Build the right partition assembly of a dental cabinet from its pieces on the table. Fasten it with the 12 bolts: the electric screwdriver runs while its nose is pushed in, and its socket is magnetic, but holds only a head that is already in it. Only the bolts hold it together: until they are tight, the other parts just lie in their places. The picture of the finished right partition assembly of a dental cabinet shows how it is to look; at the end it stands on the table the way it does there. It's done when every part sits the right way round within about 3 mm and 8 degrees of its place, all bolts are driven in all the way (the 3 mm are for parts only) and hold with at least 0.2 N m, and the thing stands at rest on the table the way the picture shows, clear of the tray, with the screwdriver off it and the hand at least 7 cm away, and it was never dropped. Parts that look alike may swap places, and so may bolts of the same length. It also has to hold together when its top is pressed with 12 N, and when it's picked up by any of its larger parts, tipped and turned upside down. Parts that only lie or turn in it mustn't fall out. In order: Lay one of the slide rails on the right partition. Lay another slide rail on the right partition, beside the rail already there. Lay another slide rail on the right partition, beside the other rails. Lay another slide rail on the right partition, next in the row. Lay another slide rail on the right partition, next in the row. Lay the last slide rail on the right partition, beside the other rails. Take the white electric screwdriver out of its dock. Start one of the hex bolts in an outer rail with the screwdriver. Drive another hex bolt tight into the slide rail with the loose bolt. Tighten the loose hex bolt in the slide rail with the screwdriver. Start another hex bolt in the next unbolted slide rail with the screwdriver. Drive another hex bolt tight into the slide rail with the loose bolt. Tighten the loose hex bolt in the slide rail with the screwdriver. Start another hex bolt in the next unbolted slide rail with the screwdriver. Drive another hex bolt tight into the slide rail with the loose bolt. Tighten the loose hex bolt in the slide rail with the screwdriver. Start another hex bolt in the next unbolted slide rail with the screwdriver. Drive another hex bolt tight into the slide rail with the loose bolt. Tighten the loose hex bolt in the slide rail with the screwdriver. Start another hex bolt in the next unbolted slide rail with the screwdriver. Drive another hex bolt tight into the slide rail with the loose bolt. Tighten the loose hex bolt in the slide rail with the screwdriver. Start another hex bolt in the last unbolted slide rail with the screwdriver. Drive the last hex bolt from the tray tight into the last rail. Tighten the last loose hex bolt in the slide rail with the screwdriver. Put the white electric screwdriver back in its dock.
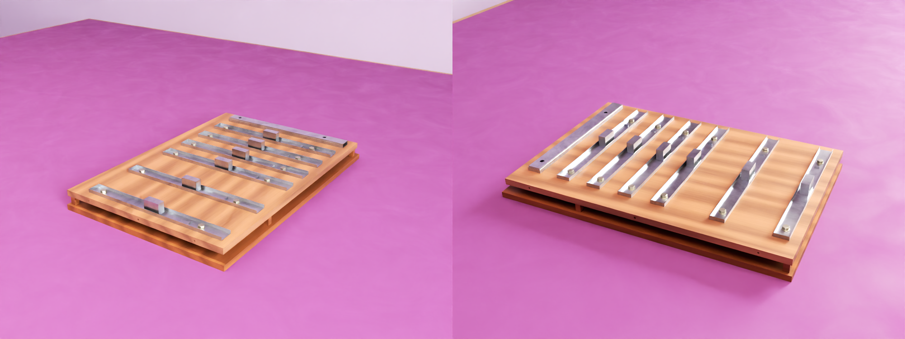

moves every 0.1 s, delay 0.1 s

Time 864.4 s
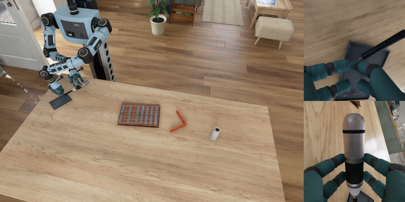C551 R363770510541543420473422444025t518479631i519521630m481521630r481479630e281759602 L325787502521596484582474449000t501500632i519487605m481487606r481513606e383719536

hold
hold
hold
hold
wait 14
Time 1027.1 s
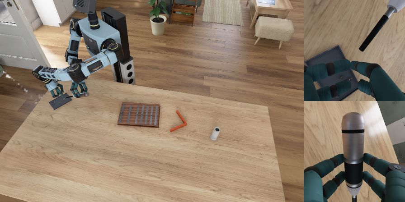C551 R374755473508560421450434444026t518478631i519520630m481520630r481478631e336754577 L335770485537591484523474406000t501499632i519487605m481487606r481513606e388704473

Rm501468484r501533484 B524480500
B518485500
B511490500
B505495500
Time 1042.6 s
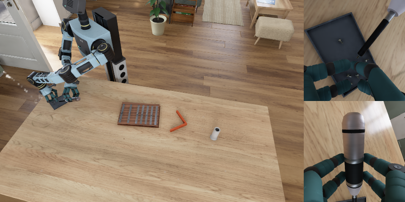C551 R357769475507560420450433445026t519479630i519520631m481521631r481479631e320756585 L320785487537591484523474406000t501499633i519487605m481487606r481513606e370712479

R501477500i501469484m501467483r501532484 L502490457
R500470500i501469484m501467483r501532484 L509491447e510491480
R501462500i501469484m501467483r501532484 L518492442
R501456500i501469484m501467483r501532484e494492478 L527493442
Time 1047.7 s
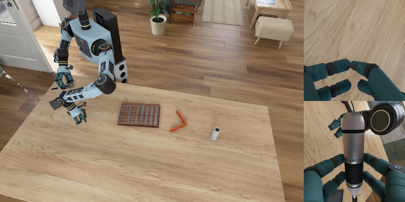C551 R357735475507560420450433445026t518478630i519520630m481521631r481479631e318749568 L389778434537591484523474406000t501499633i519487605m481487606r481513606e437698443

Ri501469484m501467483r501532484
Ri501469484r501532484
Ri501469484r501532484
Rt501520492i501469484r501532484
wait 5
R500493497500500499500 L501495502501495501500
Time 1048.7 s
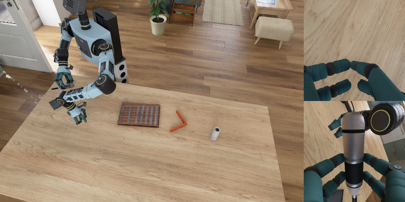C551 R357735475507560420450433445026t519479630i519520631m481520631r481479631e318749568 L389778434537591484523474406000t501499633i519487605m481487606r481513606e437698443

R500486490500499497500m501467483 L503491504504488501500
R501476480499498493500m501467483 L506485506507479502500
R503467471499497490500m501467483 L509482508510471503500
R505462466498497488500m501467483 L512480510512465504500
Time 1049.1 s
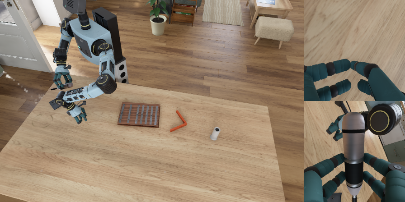C551 R358730470511560421447436444026t519479630i519520631m481520631r481479631e318748564 L390775436537593494538479410000t501499633i519487605m481487606r481513606e439697443

R508459463498496487500m501467483r501532484 L514480512513462504500
R511459462498496486500m501467483r501532484 L516482514513461504500
R514459462498495485500i501468484m501467483r501532484e506470467 L517484516513461505500
R519461463497495483500i501468484m501467483r501532484e495465471 L518487517513461505500
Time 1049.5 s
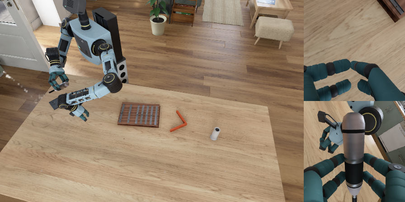C551 R360717457523556421441444443026t519479630i519520631m481520631r481479631e323741552 L393769440529593522573493432000t501499633i519487605m481487606r481513606e447697445

R523464463497494481500i501469484m501467483r501532484e489461475 L520489518514461504500
R529469465497494479500i501469484m501467483r501532484e489463479 L521491519514461504500
R535475466497493477500i501469484m501467483r501532484e494467482 L521493519514460504500
R542487473496493475500i501468484m501467483r501532484e497478488 L522496520514460505500
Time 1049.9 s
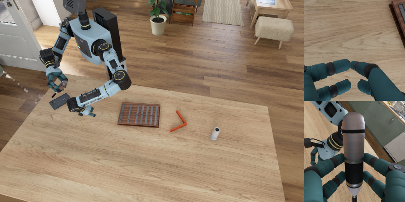C551 R369706444540548422434456439026t519479630i519520631m481520631r481479631e321729543 L399765446509589544595505471000t501499633i519487605m481487606r481513606e460696450

R546499482496493473500i501468484m501467483r501532484e500490495 L522498520514461505500
R545515494497493473500i501468484m501467483r501532484e505509503 L522501521513461505500
R542528504497492474500i501468484m501467483r501532484 L522503521513461504500
R536538513497493476500i501468484m501467483r501532484 L522505521514461504500
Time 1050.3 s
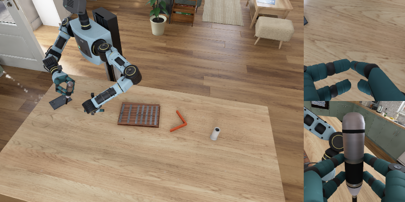C551 R384707438558531425429475434026t519479630i519520631m481520631r481479631e321724540 L405764452481581555598512516000t501499633i519487605m481487606r481513606e475696460

R531544520497494479500i501468484m501467483r501532484 L521506520514461505500e534496544
R524547525498495482500i501468484m501467483r501532484e512542529 L520509519513461505500
R519549528499495484500i501468484m501467483r501532484 L519510518513461505500e527497546
R515548529499495486500i501468484m501467483r501532484e510532533 L517512517513461504500
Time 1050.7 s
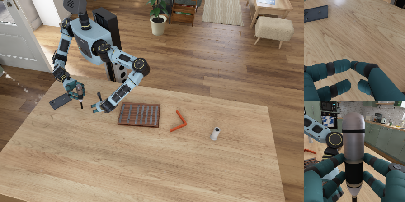C551 R394721444569514429430489430026t519479630i519520631m481520631r481479631e326738547 L411767457452571552580511559000t501499633i519487605m481487606r481513606e487694474

R512547530499496487500i501468484m501467483r501532484 L515515516513462504500e519500543
R509541526499497490500i501468484m501467483r501532484e512523531 L512514513511466504500
R507535522499498492500i501468484m501467483r501532484 L508513510509472503500e511504531
R504522515i501468484m501467483r501532484 L505508506506481502500
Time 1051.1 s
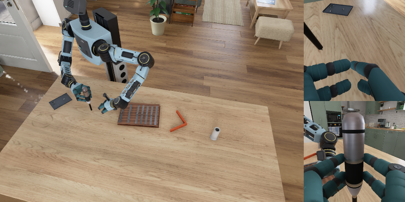C551 R398736453573503432432498427026t519479630i519520631m481520631r481479631e329750559 L415771461430562536548503588000t501499633i519487605m481487606r481513606e493693488

Ri501468484m501467483r501532484
R501504504500499499500i501468484m501467483r501532484 L501501502
R500500502i501468484m501467483r501532484
Ri501468484m501467483r501532484
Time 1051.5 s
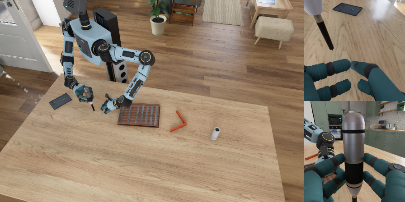C551 R399741455574500432432500426026t519479630i519520631m481520631r481479631e331753563 L416773461425560530537500593000t501499633i519487605m481487606r481513606e495693494

Rt499520493i501468484m501467483r501532484 L500499502500500500500
Ri501468484m501467483r501532484
Ri501468484m501467483r501532484 B499501500
Ri501469484m501467482r501532484 B493504500
Ri501469484m501467482r501532484 B484509500
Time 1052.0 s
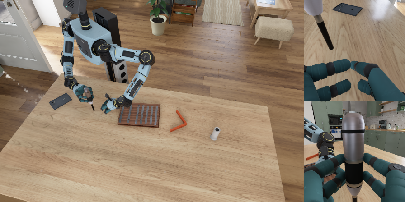C551 R399740455574500433433500426026t518478630i519520631m481521631r481479631e331753563 L416773461425560530537500593000t501499633i519487605m481487606r481513606e495693494

Ri501469484m501467482r501532484 B475515500
Ri501469484m501467483r501532484 B466521500
Ri501469484m501467483r501532484 B458525500
Ri501469484m501467483r501532484 B452529500
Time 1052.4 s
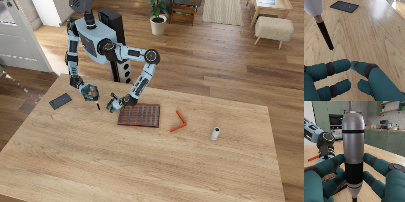C551 R410740458574500433433501426026t518478630i519520630m481520631r481479631e343753566 L428773464425560530537500593000t501499633i519487605m481487606r481513606e507693497

Ri501469484m501467483r501532484 B448531500
Ri501469484m501467483r501532484 B445532499
Ri501469484m501467483r501532484 B444533499
Ri501469484m501467483r501532484 B446533500
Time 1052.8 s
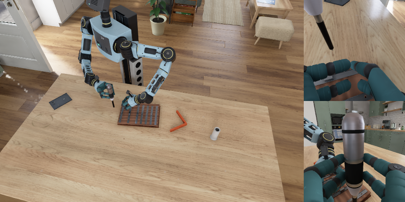C551 R436741464574500433433500426026t518478630i519520630m481520631r481479631e369753572 L454773470425559530537500593000t501499633i519487605m481487606r481513606e533693503

R500499501i501469484m501467483r501532484 B450530500
Ri501469484m501467483r501532484 B454527500
Ri501469484m501467483r501532484 B460524500
Ri501469484m501467483r501532484 B468519500
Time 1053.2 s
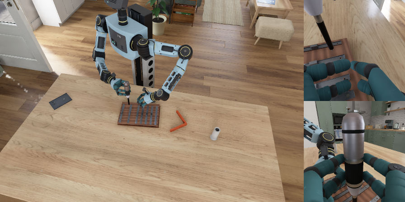C551 R462740470574500433433500426026t518478630i519520630m481520631r481479631e394753578 L480773476425559530537500593000t501499633i519487605m481487606r481513606e558693508

Ri501469484m501467483r501532484 B478513500
Ri501469484m501467483r501532484 B487508500
Ri501469484m501467483r501532484
Ri501469484m501467483r501532484
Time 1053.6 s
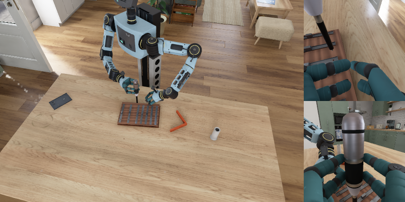C551 R475740473574500433433500426026t518478630i519520630m481520631r481479631e406753581 L492773479425559530537500593000t501499633i519487605m481487606r481513606e570693511

Rt501520492i501469484m501467483r501532484
Ri501469484r501532484
hold
hold
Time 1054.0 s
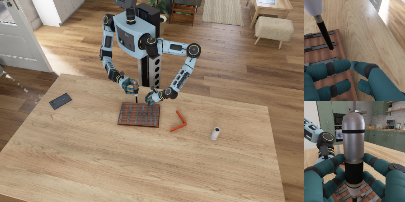C551 R474741472574500433433501426026t519478630i519520630m481520631r481479631e407753580 L491773478426560530537500593000t501499633i519487605m481487606r481513606e570693511

hold
Rm501467483
Rm501467483
Ri501469484m501467483
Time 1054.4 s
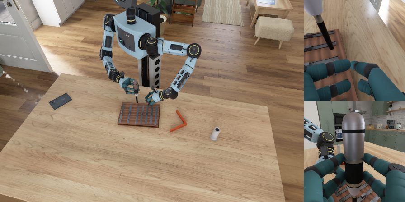C551 R474741472574500433433500426026t519478630i519520630m481520631r481479631e407753580 L491773478425559530537500593000t501499633i519487605m481487606r481513606e570693511

Ri501469484m501467483
Ri501469484m501467483
Ri501469484m501467483r501533484
Ri501469484m501467483r501533484
Ri501469484m501467483r501532484
Ri501469484m501467483r501532484
Ri501469484m501467483r501532484
Ri501469484m501467483r501533484
Ri501469484m501467483r501533484
Ri501469484m501467483r501533484
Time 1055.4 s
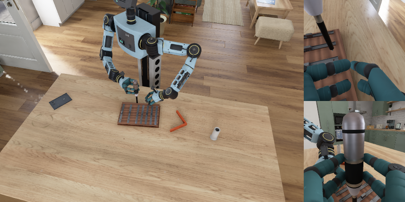C551 R474741472574500433433500426026t519478630i519520630m481520631r481479631e407753580 L491773478425559530537500593000t501499633i519487605m481487606r481513606e570693511

Ri501469484m501467483r501532484
Ri501469484m501467483r501532484
Ri501469484m501467483r501533484
Ri501469484m501467483r501533484
Ri501469484m501467483r501533484
Ri501469484m501467483r501533484
Ri501469484m501467483r501533484
Ri501469484m501467483r501533484
Ri501469484m501467483r501533484
Ri501469484m501467483r501533484
Ri501469484m501467483r501533484
Rt499520493i501469484m501467483r501533484
Ri501469484m501467483r501533484
Ri501469484m501467483r501532484
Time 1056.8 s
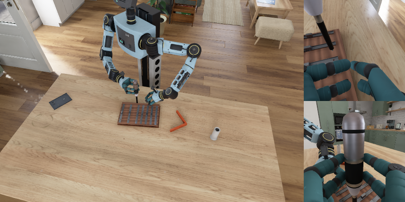C551 R474741472574500433433500426026t519478630i519520630m481520631r481479631e407753580 L491773478425559530537500593000t501499633i519487605m481487606r481513606e570693511

Ri501469484m501467483r501532484
Ri501469484m501467483r501532484
Ri501469484m501467483r501532484
Ri501469484m501467483r501532484
Ri501469484m501467483r501532484
Ri501469484m501467483r501532484
Ri501469484m501467483r501532484
Ri501469484m501467483r501532484
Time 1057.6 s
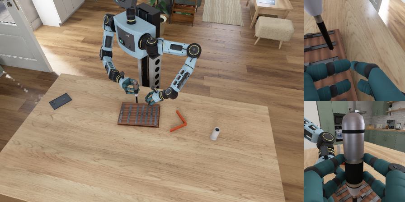C551 R474741472574500433433500426026t518478630i519520630m481520631r481479631e407753580 L491773478425559530537500593000t501499633i519487605m481487606r481513606e570693511

Ri501469484m501467483r501532484
Ri501469484m501467483r501532484
Ri501469484m501467483r501532484
Ri501469484m501467483r501532484
Ri501469484m501467483r501532484
Ri501469484m501467483r501532484
Ri501469484m501467483r501532484
Ri501469484m501467483r501532484
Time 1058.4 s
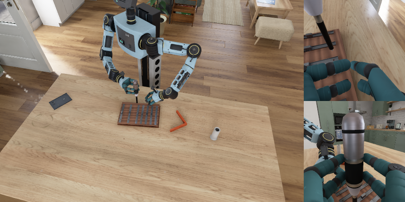C551 R474741472574500433433500426026t518478630i519520630m481520631r481479631e407753580 L491773478425559530537500593000t501499633i519487605m481487606r481513606e570693511

Ri501469484m501467483r501532484
Ri501469484m501467483r501532484
Ri501469484m501467483
Ri501469484m501467483
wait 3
Rt501520492
hold
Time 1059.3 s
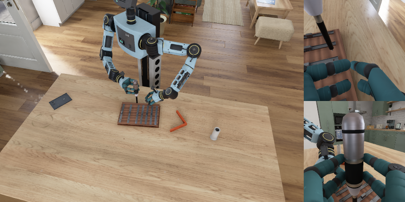C551 R474741472574500433433500426026t518478630i519520630m481520631r481479631e407753580 L491773478425559530537500593000t501499633i519487605m481487606r481513606e570693511

hold
hold
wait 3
R501500501 L500500501
R505505498 L501502501
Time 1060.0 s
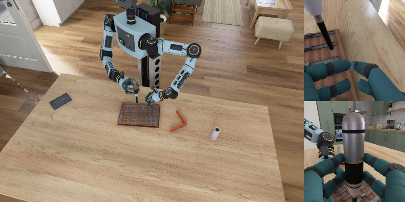C551 R474741472574500433433500426026t519478630i519520630m481520631r481479631e407753580 L491773478425559530537500593000t501499633i519487605m481487606r481513606e570693511

R508510496 L502505500
R507512497i501469484 L503507499
R504512499i501469484m501467483r501533484e503499498 L504509498
R501508501i501469484m501467483r501533484 L504510498
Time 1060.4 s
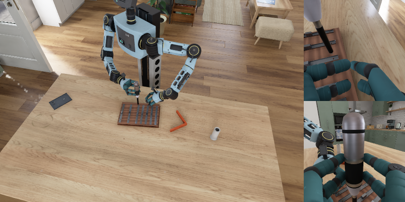C551 R476743471574500433433500426026t519478630i519520630m481520631r481479631e409753580 L492774478425559530537500593000t501499633i519487605m481487606r481513606e570694510

R500505501i501469484m501467483r501533484e495497497 L504510498
R500503501i501469484m501467483r501533484 L504510498
R500503501i501469484m501467483r501533484 L503507499
Ri501469484m501467483r501533484 L502504500499499500500
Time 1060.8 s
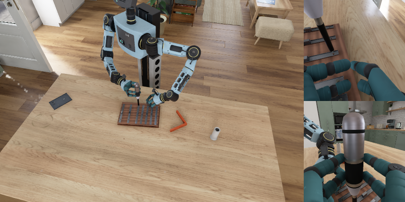C551 R476746471574500433433500426026t519478630i519520630m481520631r481479631e409753579 L493778477425559530537500593000t501499633i519487605m481487606r481513606e570695508

Ri501469484m501467483r501533484
Ri501469484m501467483r501533484 L500500501
Ri501469484m501467483r501533484 L500499501500500500500
Ri501469484m501467483r501533484
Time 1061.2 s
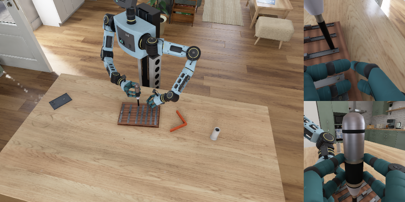C551 R476747471574500433433500426026t519478630i519520630m481520631r481479631e409753579 L494779476425559529536500593000t501499633i519487605m481487606r481513606e570696508

Ri501469484m501467483r501533484
Ri501469484m501467483r501533484
Ri501469484m501467483r501533484
Ri501469484m501467483r501533484
Ri501469484m501467483r501533484
Ri501469484m501467483r501533484
Ri501469484m501467483r501533484
